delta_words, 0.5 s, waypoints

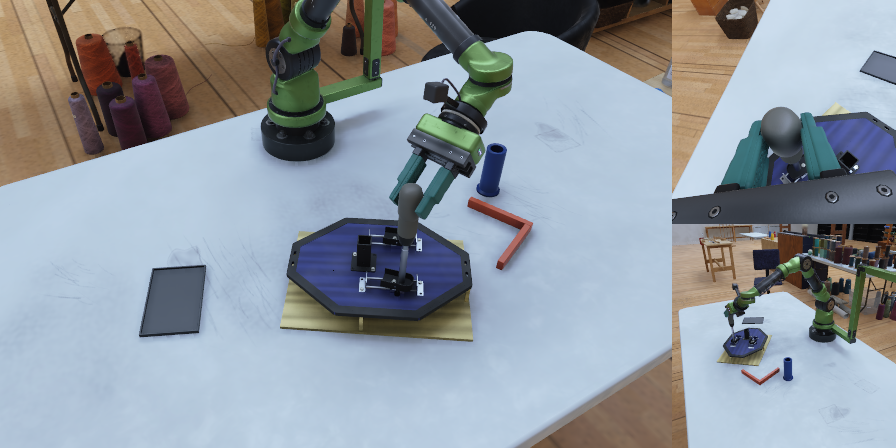R 102 535 619, -54 57 -62, -75 0 66, 34. Camera 768, -1 68 73, 100 1 0

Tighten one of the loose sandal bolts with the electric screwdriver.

R left 1 away 2 tipaway 0 close 34
